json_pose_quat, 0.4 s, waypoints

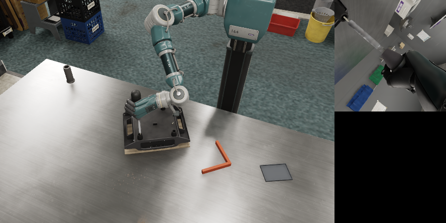R 657 -315 247, -17 -98 -12, 97 -14 -21, 0, tips 37 64 103, 19 34 73, 5 33 72, -9 28 69, -21 28 68. Base. Camera 1330 145 1010, -65 -27 -71, -39 92 1
{"arm": {"position": [0.657, -0.315, 0.247], "rotation": [0.371, 0.519, 0.538, -0.550], "gripper": 0.000, "thumb": [0.037, 0.064, 0.103], "index": [0.019, 0.034, 0.073], "middle": [0.005, 0.033, 0.072], "ring": [-0.009, 0.028, 0.069], "little": [-0.021, 0.028, 0.068]}, "base": [0.000, 0.000, 0.000]}

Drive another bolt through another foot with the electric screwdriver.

{"arm": {"position": [0.656, -0.317, 0.236], "rotation": [0.370, 0.521, 0.540, -0.548], "thumb": [0.034, 0.066, 0.102], "index": [0.021, 0.042, 0.055], "middle": [0.006, 0.042, 0.056], "ring": [-0.010, 0.040, 0.051], "little": [-0.023, 0.041, 0.048]}}
